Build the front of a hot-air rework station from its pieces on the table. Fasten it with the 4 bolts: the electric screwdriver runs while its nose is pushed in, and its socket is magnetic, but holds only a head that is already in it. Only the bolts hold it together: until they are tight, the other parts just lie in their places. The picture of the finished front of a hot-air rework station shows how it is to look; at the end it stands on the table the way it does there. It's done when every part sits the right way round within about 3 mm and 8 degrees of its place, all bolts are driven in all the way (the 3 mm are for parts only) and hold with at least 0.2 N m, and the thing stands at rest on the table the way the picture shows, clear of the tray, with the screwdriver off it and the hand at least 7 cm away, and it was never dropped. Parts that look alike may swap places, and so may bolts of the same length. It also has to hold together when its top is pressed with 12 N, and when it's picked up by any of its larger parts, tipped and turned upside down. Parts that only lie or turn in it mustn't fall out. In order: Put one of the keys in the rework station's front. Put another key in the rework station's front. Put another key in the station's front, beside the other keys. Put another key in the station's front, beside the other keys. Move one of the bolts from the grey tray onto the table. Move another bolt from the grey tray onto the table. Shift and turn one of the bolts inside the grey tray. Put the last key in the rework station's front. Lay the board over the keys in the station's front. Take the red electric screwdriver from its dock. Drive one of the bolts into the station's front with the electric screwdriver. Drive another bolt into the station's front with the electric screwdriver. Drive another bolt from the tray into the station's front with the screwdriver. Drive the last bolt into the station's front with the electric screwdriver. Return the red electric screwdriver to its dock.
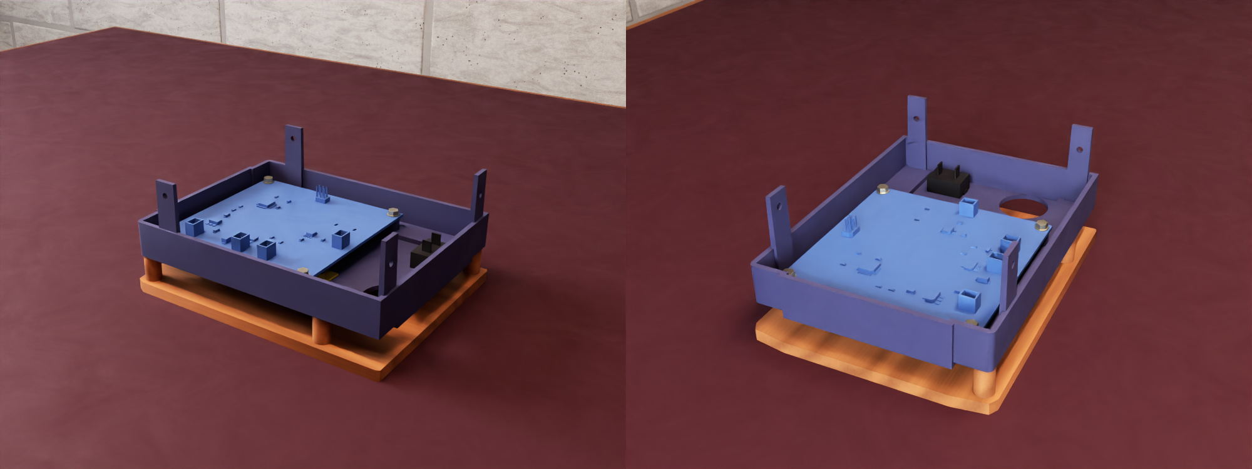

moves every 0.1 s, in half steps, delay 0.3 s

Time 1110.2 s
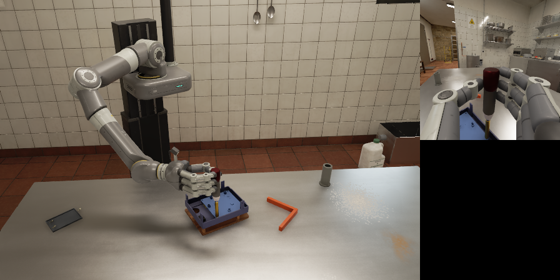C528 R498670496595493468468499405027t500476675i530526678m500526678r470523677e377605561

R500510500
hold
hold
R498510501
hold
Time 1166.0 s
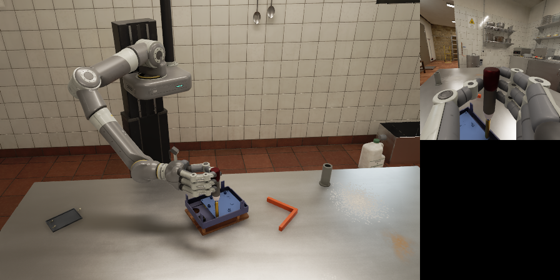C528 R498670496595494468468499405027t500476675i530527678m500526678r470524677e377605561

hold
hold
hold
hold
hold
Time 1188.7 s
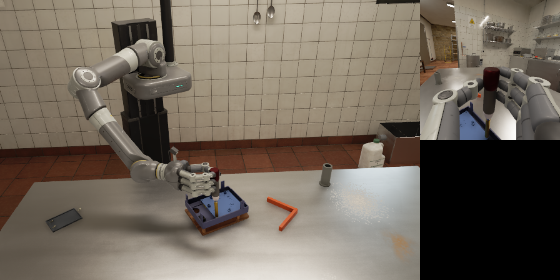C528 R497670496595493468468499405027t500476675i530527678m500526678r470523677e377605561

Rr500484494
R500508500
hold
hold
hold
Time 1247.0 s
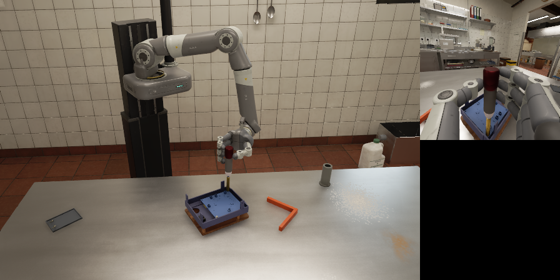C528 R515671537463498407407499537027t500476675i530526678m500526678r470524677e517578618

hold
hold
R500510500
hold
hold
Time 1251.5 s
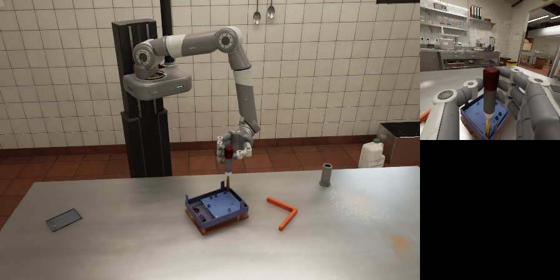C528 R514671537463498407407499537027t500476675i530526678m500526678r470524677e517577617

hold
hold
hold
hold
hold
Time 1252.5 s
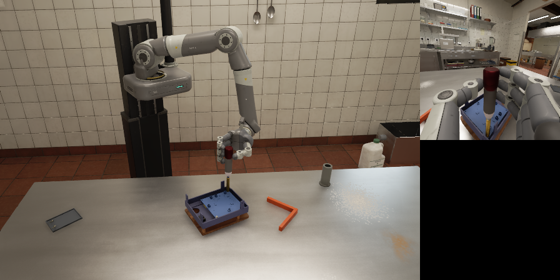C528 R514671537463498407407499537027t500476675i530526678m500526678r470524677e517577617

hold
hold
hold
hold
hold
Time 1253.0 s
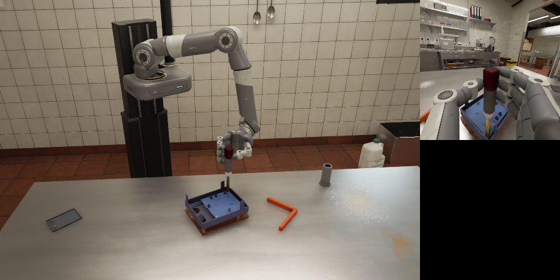C528 R514671537463498407407499537027t500476675i530526678m500526678r470524677e517577617

hold
hold
hold
hold
hold
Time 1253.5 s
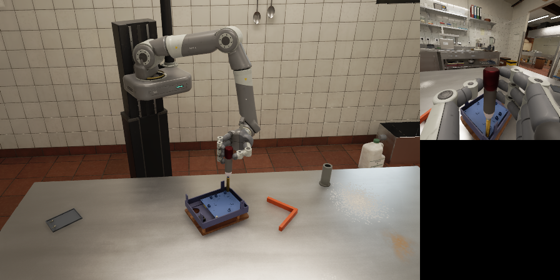C528 R514671537463498407407499537027t500476675i530526678m500526678r470524677e517577617

hold
hold
hold
hold
hold
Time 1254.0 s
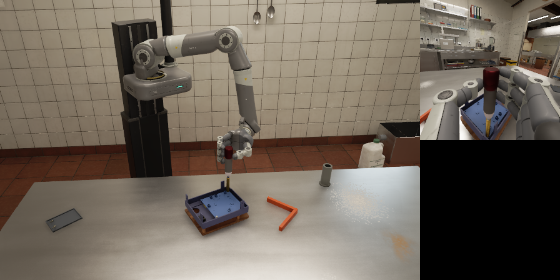C528 R514671537463498407407499537027t500476675i530526678m500526678r470524677e517577617

hold
hold
hold
hold
hold
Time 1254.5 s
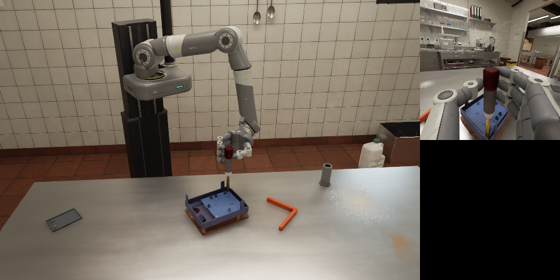C528 R514671537463498407407499537027t500476675i530526678m500526678r470524677e517577617

hold
hold
hold
hold
hold
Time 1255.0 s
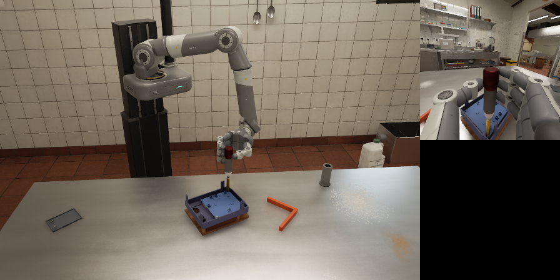C528 R514671537463498407407499537027t500476675i530526678m500526678r470524677e517577617

hold
hold
hold
Rt500527489
hold
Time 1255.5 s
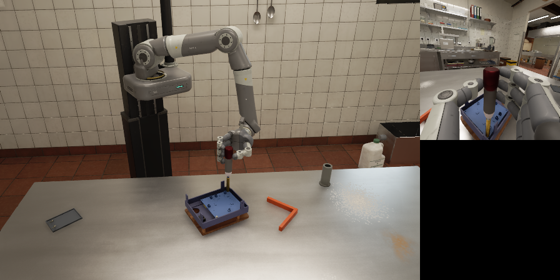C528 R514671537463498407407499537027t500476675i530526678m500526678r470524677e517577617

hold
R500506500
R501508502t500527488
R499510503
hold
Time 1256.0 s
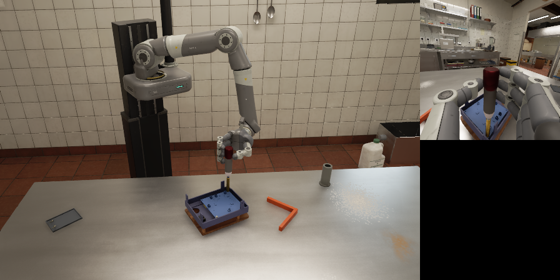C528 R514671537463498407407499537027t500475675i530526678m500526678r470524677e517577617

Rt500526489
R499506503t500525490i500483494m500481493
R501508502m500482494
hold
Ri500485495
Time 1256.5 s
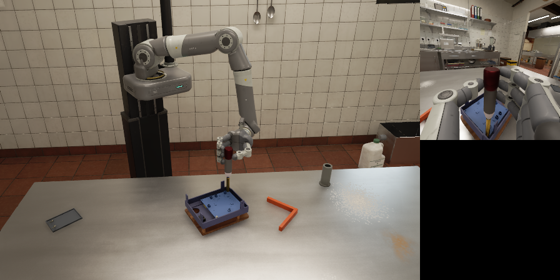C528 R514671537463498407407499537027t500476674i530527678m500527678r470524677e517578617

hold
hold
hold
R500508500
hold
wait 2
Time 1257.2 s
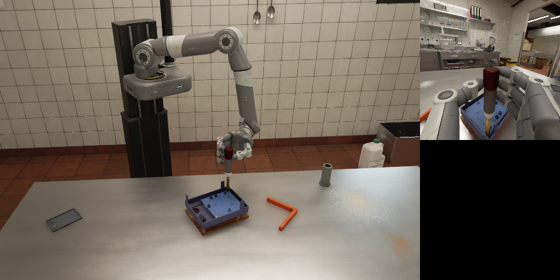C528 R514671537463498407407499537027t500476675i530526678m500526678r470524677e517578617

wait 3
R500506500
R500504500
R500500500
R500498500
R499498498
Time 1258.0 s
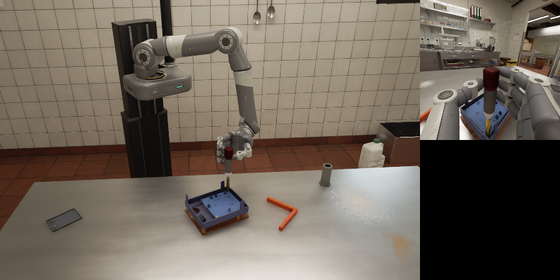C528 R514671537463498407407499537027t500476675i530526678m500526678r470524677e517578617

hold
hold
hold
hold
hold
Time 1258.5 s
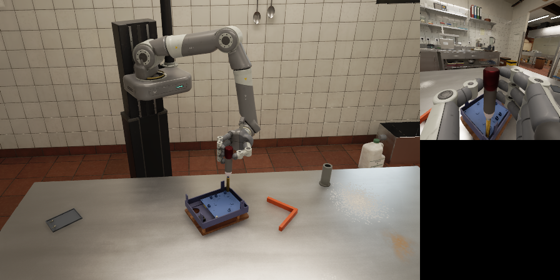C528 R514670536463498407407499537027t500476675i530526678m500526678r470524677e517577617

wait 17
R497502493505500497500
R491500480515500493500
R485500467523500492500
R483502459528500489500
R483504457530500488500t500527488
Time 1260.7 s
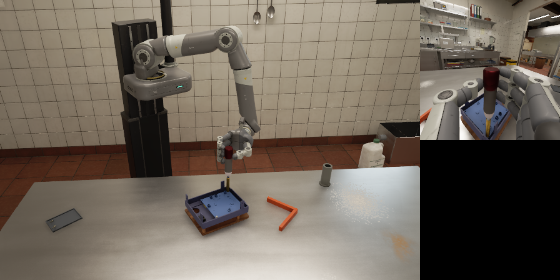C528 R514670535463502407407499537027t500476675i530526678m500526678r470524677e515573614

R484506455530500488500r500485495e443442434
R483510453532500488500
R481512454532500488500
R485506463526500490500
R490494474515500493500
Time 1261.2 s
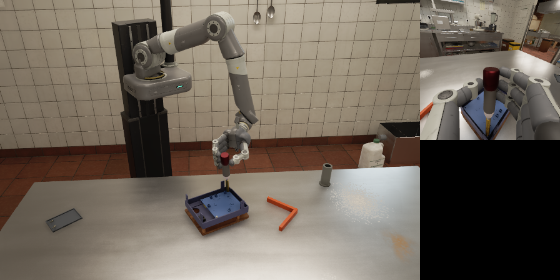C528 R510671525465529411407499536027t500476675i530526677m500526678r470524677e501557598

R492480482507500497500
R495472489
R496470491
R498474490
R499482494
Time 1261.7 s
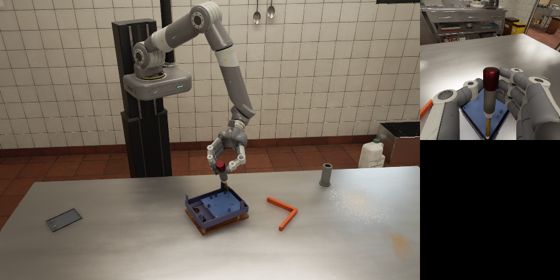C528 R507670517467545417407499537027t500476675i530526677m500526678r470524677e491549592

R499490498
hold
hold
hold
hold
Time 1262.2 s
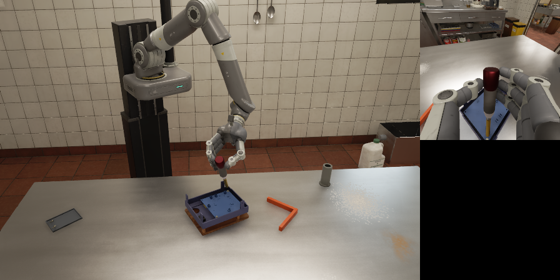C528 R506666515467546417407499536027t500476675i530526677m500526678r470524677e490546592

Ri500486496
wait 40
Rr500484494
hold
hold
hold
hold
hold
hold
hold
hold
hold
hold
hold
hold
hold
hold
hold
hold
hold
hold
hold
hold
hold
hold
hold
hold
R498498501
R493486494499502498500
R486472489499506498500
R466472494495520494500
R444482504488538488500e495502489
R433496507484550485500
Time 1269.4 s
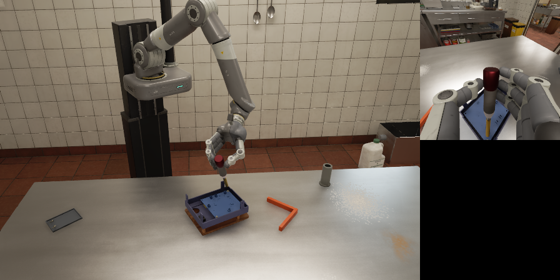C528 R505663514466545418408500538027t500476675i530526678m500526678r470524677e488544593

R426510507484556483500
R423516509482556484500
R422514507482556484500
R422514507484556483500e479524459
R421512505484556483500
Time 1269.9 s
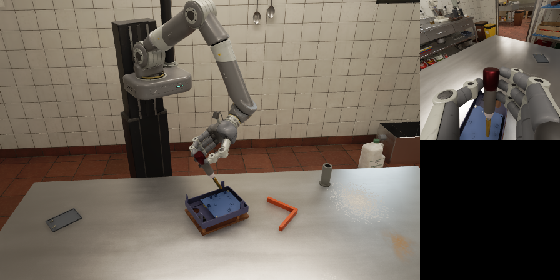C528 R486663516437541434435520574027t500476675i530526678m500526678r470524677e488548588

R419512506484556483500
R419514506484556483500
R419518506484558483500
R420522504483556482500
R420524504483556482500
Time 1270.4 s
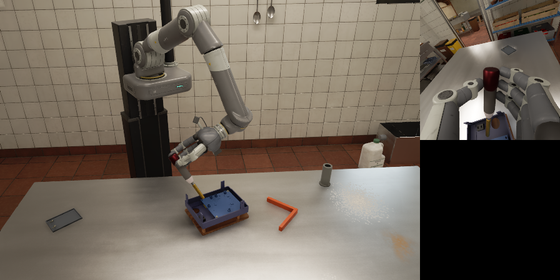C528 R463667518417545467486540590027t500476675i530526678m500526678r470524677e480553577

R419526506484556483500e430508453
R417528507484556483500
R416528508483556482500
R414526509481556482500
R412524510481556482500
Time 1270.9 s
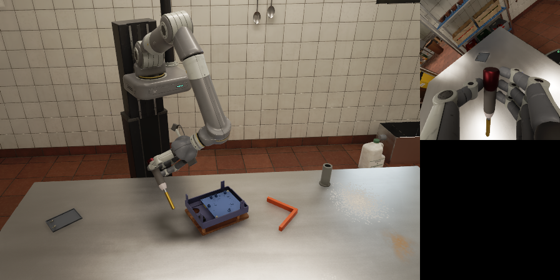C528 R440675521417556506541552575027t500476675i530526678m500526678r470524677e463556564

R413524507483554482500
R415524506483554482500
R416526508483556482500e389496489
R416530508483556482500
R414532509481556482500
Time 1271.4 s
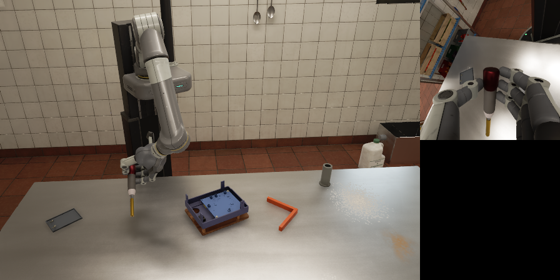C528 R416683524439572534579552532027t500476675i530526678m500526678r470524677e438555558

R415530511481556482500
R415526511481556482500
R415526511481554482500
R421524510484550483500
R432520509485544487500
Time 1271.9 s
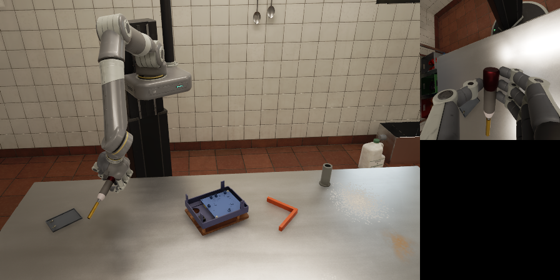C528 R393692526475586545589538476027t500476675i530526678m500526678r470524677e407556559

R454524506490530492500
R478532504493514494500
R494534501
R500528500498500501500
R503516501498500501500
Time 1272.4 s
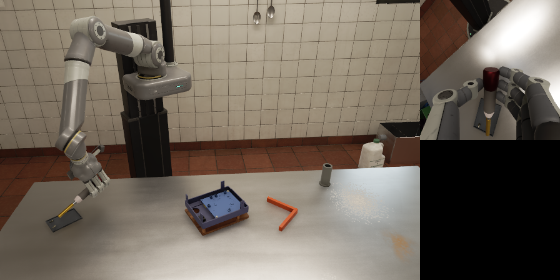C528 R378700528500592539578525443027t500476675i530526678m500526678r470524677e388560563

hold
hold
hold
hold
hold
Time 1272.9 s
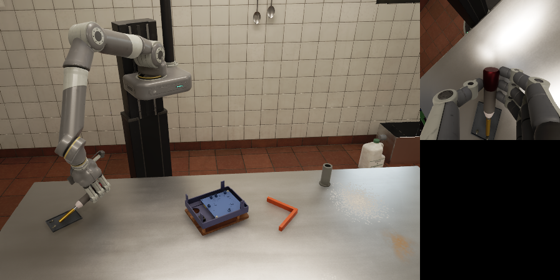C528 R378704528500592539578524443027t500476675i530526678m500526678r470524677e387563563

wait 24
R497500499
R496504500498498501500
R494506501
R496504502500498500500
R496504500
R497504497
R497502497
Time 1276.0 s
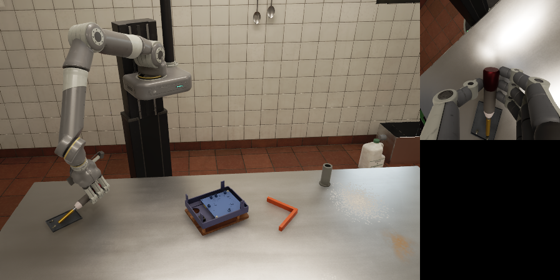C528 R377705528500592538579524444027t500476675i530526678m500526678r470524677e387564562

R497498497
R496498495
R496500495
R497500497
hold
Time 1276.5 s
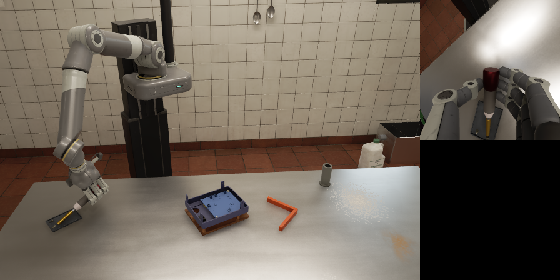C528 R376706528500592538579524444027t500476675i530526678m500526678r470524677e386565562

hold
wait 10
R501498497
R500498496t500528488
R499498494
R497498495
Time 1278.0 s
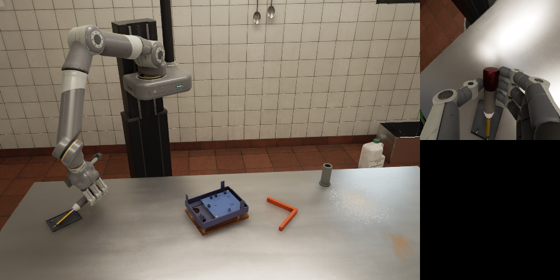C528 R375706527499592538579524444027t500476675i530526678m500526678r470524677e386566562

R496498495
R496498495
R496498495
R496498495i500487497
R496498495
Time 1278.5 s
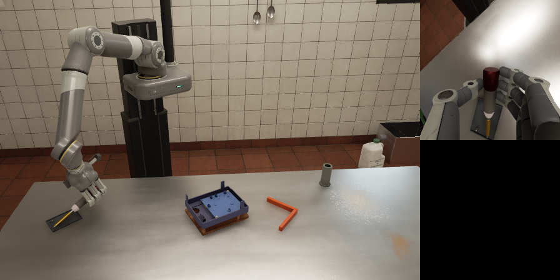C528 R375706525499592538579524444027t500476675i530526678m500526678r470524677e386567561

hold
Ri500486496
hold
hold
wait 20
Rm500483495
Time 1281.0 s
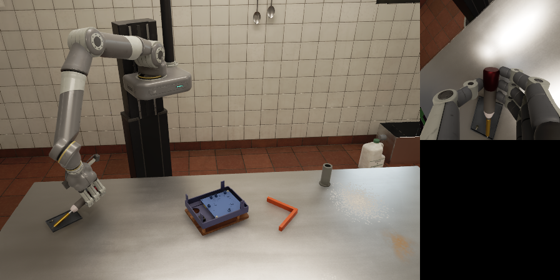C528 R374706525500592539579524444027t500476675i530526678m500526678r470524677e386567561

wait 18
R500494500
R502490504
R504478505
R509466505501498502500e502476508
R526458499504488509500
R551458496509476516500
R577460491513464523500
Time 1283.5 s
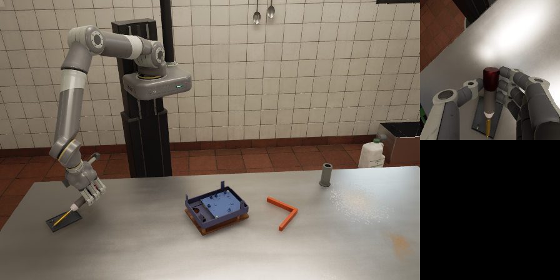C528 R375703526499592539579524444027t500476675i530526678m500526678r470524677e386563563

R595464491518456529500t500527488
R603464490520452533500
R605464489520452533500
R601464491520452533500
R602464493520452533500
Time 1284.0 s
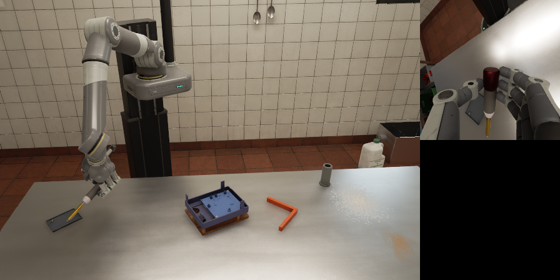C528 R392692524470585544586544473027t500476675i530526678m500526678r470524677e415558556

R601468491518452534500
R601472491518450534500m500483494
R599472496518450534500
R598468497518452534500
R598468497518452534500e611538541
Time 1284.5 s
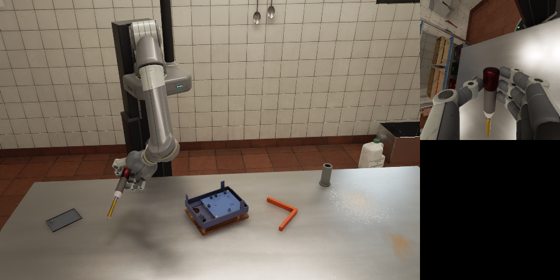C528 R420683521429562534570569520027t500476675i530526678m500526678r470524677e452564557

R596470493520452533500
R594468494520452533500
R595466496517452532500
R593464497517452532500
R591462496517452532500
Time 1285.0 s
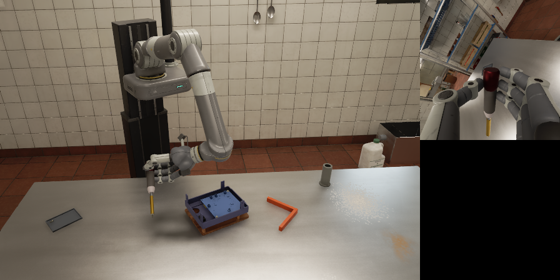C528 R446674519405533503528576558027t500476675i530526678m500526678r470524677e483573570

R591466496517452532500
R589468497517452532500
R589472497517450532500
R590476494517450532500e538498559
R588478495517452532500
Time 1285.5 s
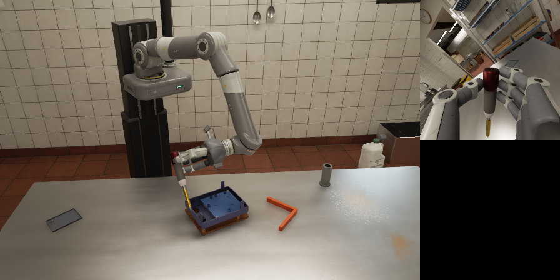C528 R472664517408507462475565572027t500476675i530526678m500526678r470524677e503577589

R586478496519452531500r500484495
R587476497519450531500
R589476497517450532500
R588480495517450532500e507468539
R587484493519452531500
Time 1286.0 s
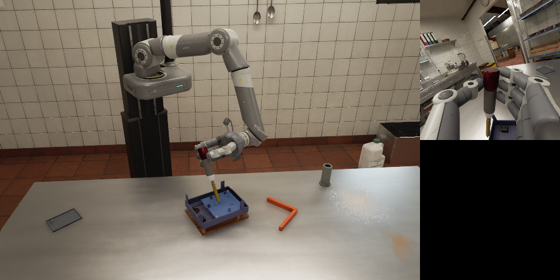C528 R498657514436494423427538558027t500476675i530526678m500526678r470524677e512574605

R576500494517456527500
R566516494514462522500
R544532495509476516500
R519540498503490507500
R504538498
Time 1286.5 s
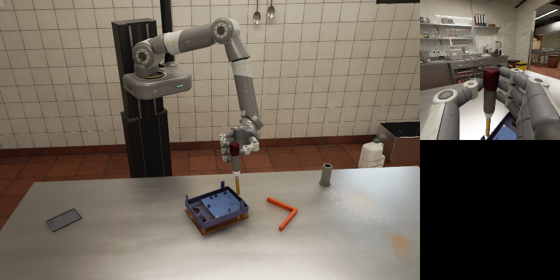C528 R522654512478496403403505522027t500476675i530526678m500526678r470524677e513568613

R499530498
R497518499
Re496500491
R498498501502498499500
hold
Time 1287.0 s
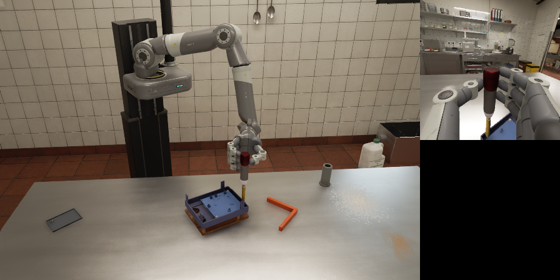C528 R527664512485498401401500515027t500476675i530526678m500526678r470524677e515575613

hold
hold
hold
hold
hold
